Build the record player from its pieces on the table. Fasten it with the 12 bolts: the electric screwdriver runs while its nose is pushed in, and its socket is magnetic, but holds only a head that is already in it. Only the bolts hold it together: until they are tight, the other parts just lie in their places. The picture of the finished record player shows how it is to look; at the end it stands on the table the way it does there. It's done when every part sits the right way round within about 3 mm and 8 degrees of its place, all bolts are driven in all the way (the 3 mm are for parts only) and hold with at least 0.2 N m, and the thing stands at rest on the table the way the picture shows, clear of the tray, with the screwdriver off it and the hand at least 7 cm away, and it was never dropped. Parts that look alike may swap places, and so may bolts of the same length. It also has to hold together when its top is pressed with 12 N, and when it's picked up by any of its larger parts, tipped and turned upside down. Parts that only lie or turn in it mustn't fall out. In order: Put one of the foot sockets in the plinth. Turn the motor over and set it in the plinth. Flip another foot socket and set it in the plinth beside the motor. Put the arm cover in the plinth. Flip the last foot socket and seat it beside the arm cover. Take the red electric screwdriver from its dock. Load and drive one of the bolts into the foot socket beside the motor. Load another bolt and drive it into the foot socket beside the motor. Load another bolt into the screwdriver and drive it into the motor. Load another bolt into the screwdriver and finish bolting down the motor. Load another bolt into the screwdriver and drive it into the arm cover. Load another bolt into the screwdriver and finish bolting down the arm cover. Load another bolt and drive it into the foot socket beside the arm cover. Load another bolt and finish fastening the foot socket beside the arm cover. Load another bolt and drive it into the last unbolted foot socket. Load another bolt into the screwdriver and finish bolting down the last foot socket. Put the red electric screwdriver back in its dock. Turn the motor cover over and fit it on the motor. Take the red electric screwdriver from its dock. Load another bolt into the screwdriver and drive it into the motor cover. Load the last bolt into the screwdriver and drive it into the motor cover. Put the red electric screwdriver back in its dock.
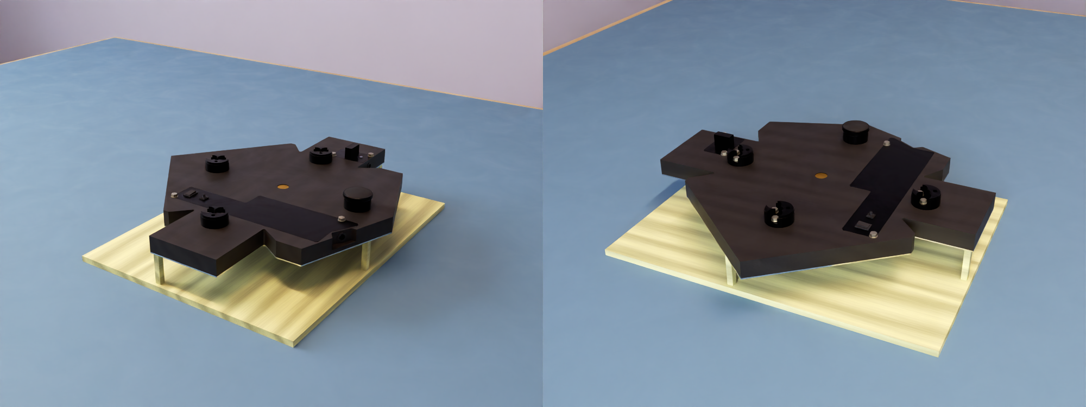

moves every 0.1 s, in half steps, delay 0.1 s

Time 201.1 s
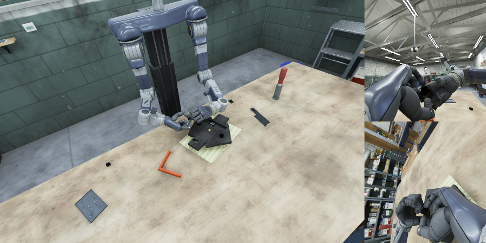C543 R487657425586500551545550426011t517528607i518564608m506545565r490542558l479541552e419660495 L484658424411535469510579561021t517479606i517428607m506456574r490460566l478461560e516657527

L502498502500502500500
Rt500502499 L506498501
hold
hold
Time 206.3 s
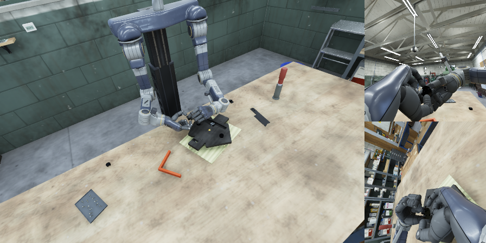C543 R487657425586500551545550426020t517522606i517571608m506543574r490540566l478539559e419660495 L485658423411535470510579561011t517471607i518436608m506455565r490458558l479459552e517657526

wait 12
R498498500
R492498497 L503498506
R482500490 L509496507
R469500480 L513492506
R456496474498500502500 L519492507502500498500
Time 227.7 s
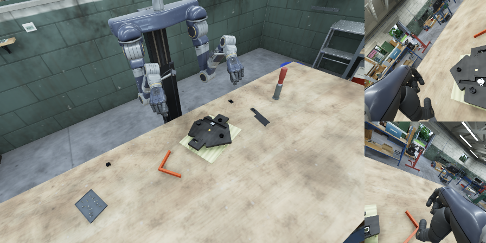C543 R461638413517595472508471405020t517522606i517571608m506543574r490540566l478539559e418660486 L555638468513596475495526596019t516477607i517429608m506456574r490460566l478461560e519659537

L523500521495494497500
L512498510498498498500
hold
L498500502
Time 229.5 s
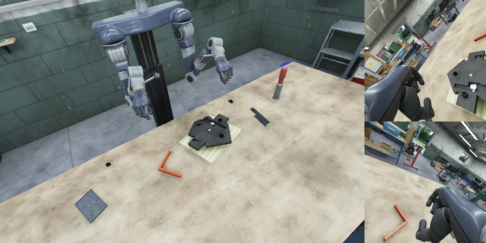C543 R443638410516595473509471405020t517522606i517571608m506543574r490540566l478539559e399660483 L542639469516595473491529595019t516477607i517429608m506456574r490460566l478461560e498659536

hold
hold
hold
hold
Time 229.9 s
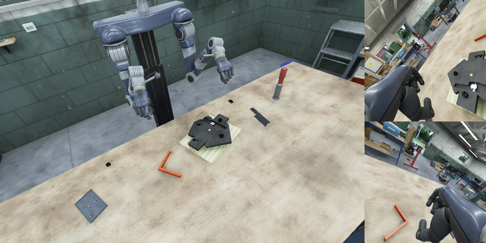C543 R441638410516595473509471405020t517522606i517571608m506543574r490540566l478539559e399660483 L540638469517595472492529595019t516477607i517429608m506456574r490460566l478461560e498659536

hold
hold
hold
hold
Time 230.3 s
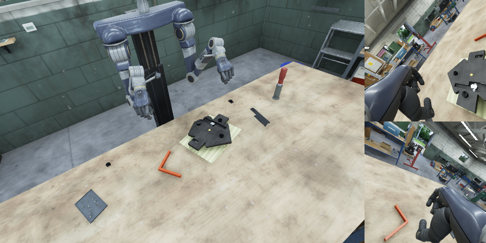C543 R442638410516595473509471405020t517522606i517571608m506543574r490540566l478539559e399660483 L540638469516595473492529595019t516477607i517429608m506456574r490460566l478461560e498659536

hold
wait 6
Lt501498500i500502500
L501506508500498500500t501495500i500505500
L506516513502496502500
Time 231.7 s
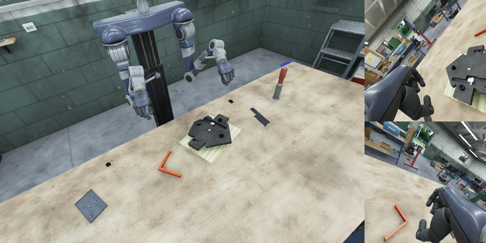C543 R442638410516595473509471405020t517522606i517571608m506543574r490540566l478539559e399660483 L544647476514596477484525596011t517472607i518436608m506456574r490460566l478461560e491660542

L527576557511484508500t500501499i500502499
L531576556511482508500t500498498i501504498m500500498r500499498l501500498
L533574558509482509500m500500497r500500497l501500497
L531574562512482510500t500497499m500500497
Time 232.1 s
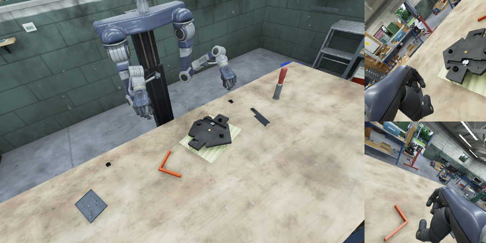C543 R442638410516595473509471405020t517522606i517571608m506543574r490540566l478539559e399660483 L550664488509599487470516594008t517471606i518439607m506456573r490460565l479461559e482659548

L529576560512484510500t500499501i499497501m500500502r500500502l500500501
L529576558511484508500m500500502r500500502
L527576559511482508500
L527576557511482508500m500500501r500500501
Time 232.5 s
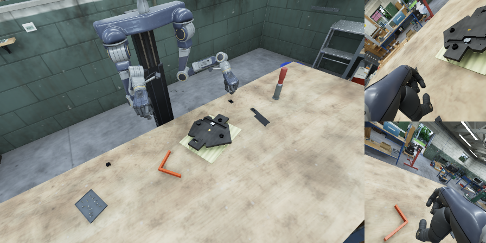C543 R442638410516595473509471405020t517522606i517571608m506543574r490540566l478539559e399660483 L557681502503600496458505591007t517469606i518437607m506457573r491460565l479461559e479659549

L526570551509484509500
L525562545509486507500
L519546534507490505500
L511528523505494503500
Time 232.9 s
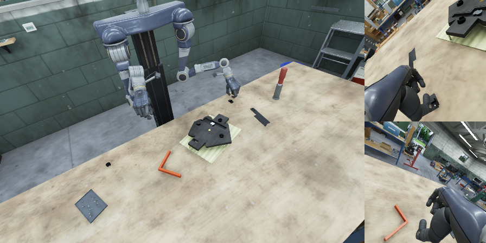C543 R442638410516595473509471405020t517522606i517571608m506543574r490540566l478539559e399660483 L562696513496600503448495585007t517469606i518437608m506457574r491460566l479461559e479659547

L504512514
hold
L498500502500498500500
L498498500
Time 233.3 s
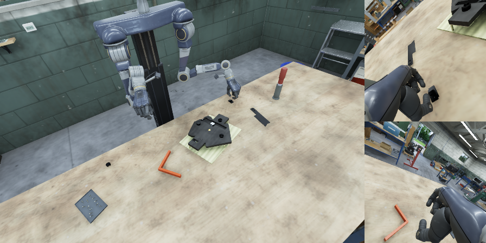C543 R442638410516595473509471405020t517522606i517571608m506543574r490540566l478539559e399660483 L563699515495600504446494584007t517469606i518437608m506457574r491460566l479461559e480659547

hold
hold
hold
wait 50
L498504502
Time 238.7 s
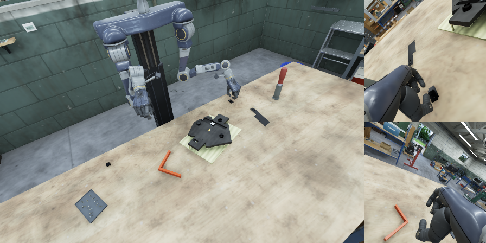C543 R442638410516595473509471405020t517522606i517571608m506543574r490540566l478539559e399660483 L563699515495600504446494584007t517469606i518437608m506457574r491460566l479461559e480659547

L498510502502500500500
L498518502
L498524500504500497500
L498526500
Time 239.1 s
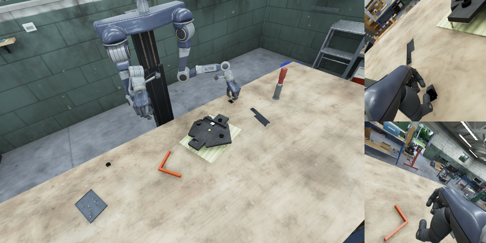C543 R442638410516595473509471405020t517522606i517571608m506543574r490540566l478539559e399660483 L563703515495600506446492584007t517469606i518437608m506457574r491460566l479461559e479659548

L496522501
L496516501
L496510501
L498506500
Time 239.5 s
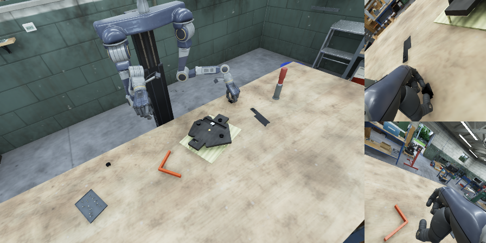C543 R442638410516595473509471405020t517522606i517571608m506543574r490540566l478539559e399660483 L562707515496600506446492584007t517469606i518437608m506457574r491460566l479461559e478659548

hold
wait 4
Lt500495500i500505500
hold
hold
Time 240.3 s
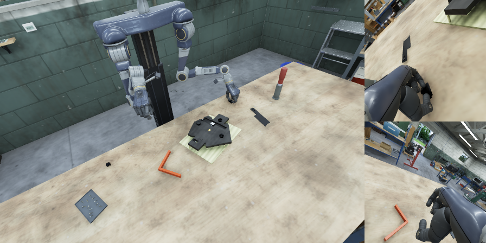C543 R442638410516595473509471405020t517522606i517571608m506543574r490540566l478539559e399660483 L562707515496600506446492584004t517467606i518438608m506457574r491460566l479461559e478659548

Li500505500
Li500505500
Lt500499500
Lt500502499i500501499
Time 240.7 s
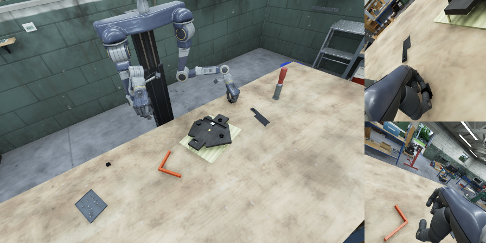C543 R442638410516595473509471405020t517522606i517571608m506543574r490540566l478539559e399660483 L562707515496600506446492584000t517464607i518444608m506457574r491460566l479461559e478659548

Lt501499498i501502498m500500498r500500498l500500499
Lt501498498m500500497r500500497l500500497
Lt501496499i501503499m500500497
Lt500497499i500503499m500500497r500500497
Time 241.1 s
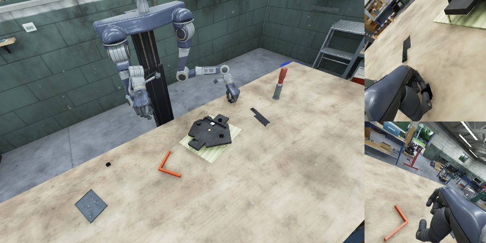C543 R442638410516595473509471405020t517522606i517571608m506543574r490540566l478539559e399660483 L562707515496600506446492584000t518464605i519444607m507457572r491460564l479461558e478659548

Lm500500497r500500497l501499498
Lt500497499i500504499m500500497l501499498
Lm500500497r499500497l501499498
Lm500500497l500500498
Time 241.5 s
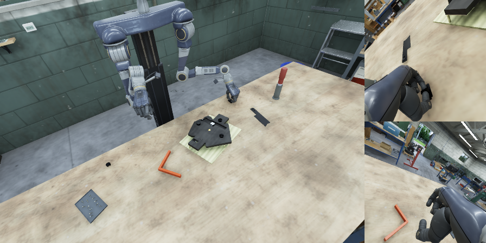C543 R442638410516595473509471405020t517522606i517571608m506543574r490540566l478539559e399660483 L562707515496600506446492584000t518464606i519445608m507456568r491460561l479460555e478659548

Lm500500497r500499498l500500498
Lm500499498l500499498
Lm500499498
Lr499499499l500499499
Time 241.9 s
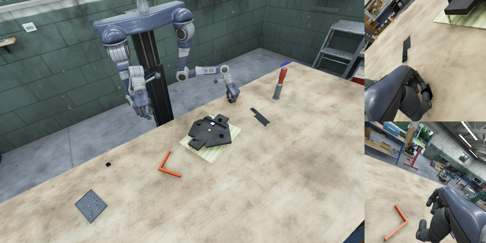C543 R442638410516595473509471405020t517522606i517571608m506543574r490540566l478539559e399660483 L562707515496600506446492584000t518464606i519445608m507455564r490458558l479459552e478659548

Lr499499499
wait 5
L498498502i501504498
L498492500
L498482500
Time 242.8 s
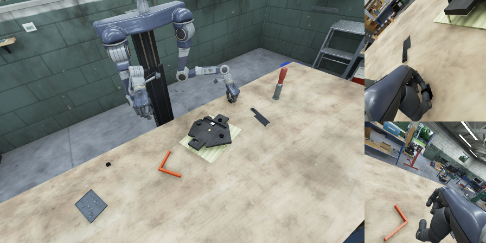C543 R442638410516595473509471405020t517522606i517571608m506543574r490540566l478539559e399660483 L562706515496600506445492583000t518464606i519445608m507455564r490458557l478459552e478659548

L498466500
L496452499
L493440491500498500500
L485434478500494498500
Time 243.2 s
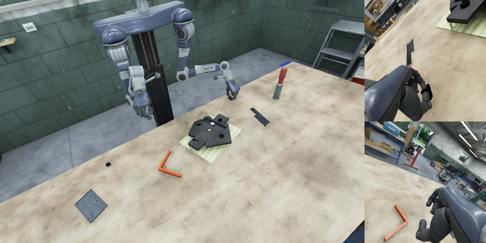C543 R442638410516595473509471405020t517522606i517571608m506543574r490540566l478539559e399660483 L562697514496600506445493583000t518464606i519445608m507455564r490458557l478459552e478659548

L472442462498492498500
L460454445496490499500
L450464433495486497500
L442472424495486497500
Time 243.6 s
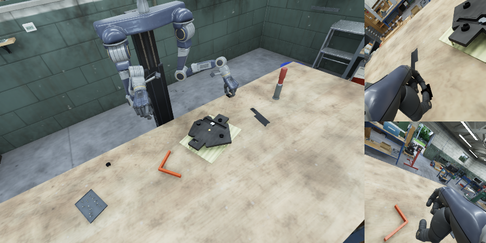C543 R442638410516595473509471405020t517522606i517571608m506543574r490540566l478539559e399660483 L554686502498600504438496578000t518464606i519445608m507455564r490458557l478459552e475658553

L440482420495488497500
L439490418495490497500
L441496416496492499500
L443498413496494499500
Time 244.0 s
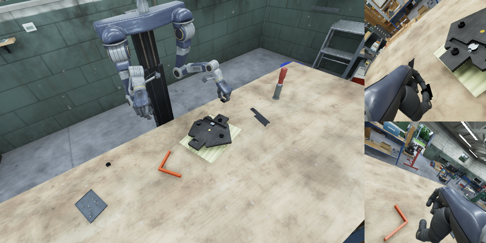C543 R442638410516595473509471405020t517522606i517571608m506543574r490540566l478539559e399660483 L541683484500600501432499574000t518464606i519445608m507455564r490458557l478459552e475657558

L441500414498496498500
L439500414498496500500
L437496416498496500500
L436496421498494498500
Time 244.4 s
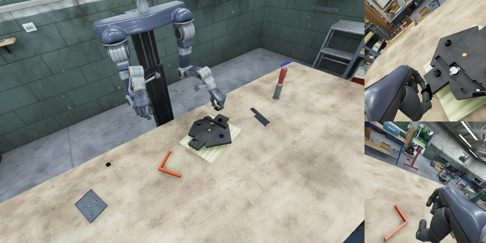C543 R442638410516595473509471405020t517522606i517571608m506543574r490540566l478539559e399660483 L527683464501600500430501572000t518464606i519445608m507455564r490458557l478459552e484659553

L438494420
L439494418498496500500
L439496418498496500500
L439498418498496500500
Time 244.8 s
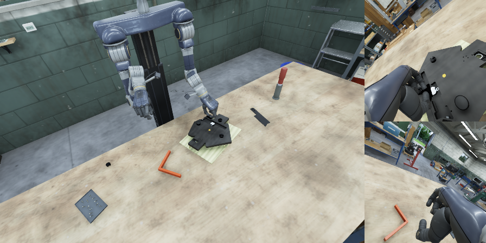C543 R442638410516595473509471405020t517522606i517571608m506543574r490540566l478539559e399660483 L514682446502600498428502569000t518464606i519445608m507455564r490458557l478459552e495659539

L439496414498494498500
L439494414
L441494418496496501500
L446500425496496501500e506468416
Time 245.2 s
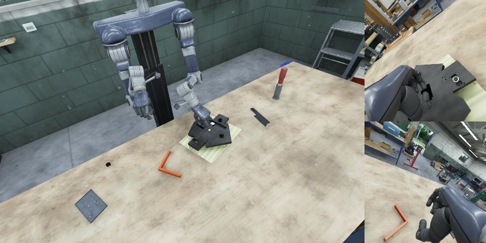C543 R442638410516595473509471405020t517522606i517571608m506543574r490540566l478539559e399660483 L501682426503600497425504566000t518464606i519445608m507455564r490458557l478459552e500655519

L454510438
L465518455498498500500
L476526475498498500500
L488528490i501504497
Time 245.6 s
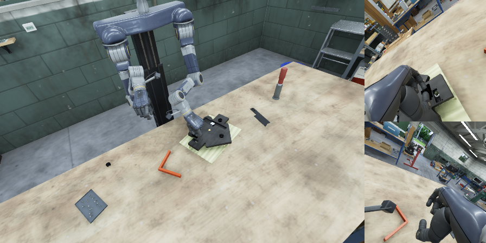C543 R442638410516595473509471405020t517522606i517571608m506543574r490540566l478539559e399660483 L493686416503600497424505565000t518464606i519445608m507455564r490458557l478459552e498650508

L498522498t501497499
L500512502
L500506502
Li500503498
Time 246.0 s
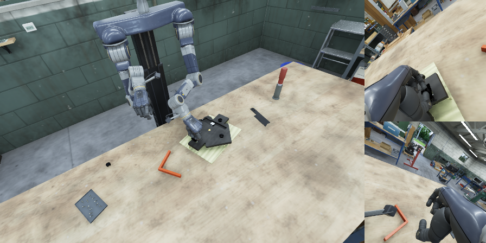C543 R442638410516595473509471405020t517522606i517571608m506543574r490540566l478539559e399660483 L492690415503600496424505565000t518464606i519446608m507455564r490458557l478459552e498650508

hold
hold
hold
hold
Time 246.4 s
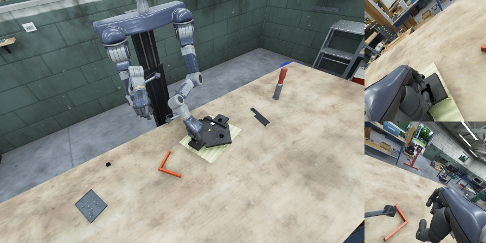C543 R442638410516595473509471405020t517522606i517571608m506543574r490540566l478539559e399660483 L492690415503600496424505565000t518464606i519445608m507455564r490458557l478459552e498650508

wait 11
Lt500497499
hold
hold
hold
hold
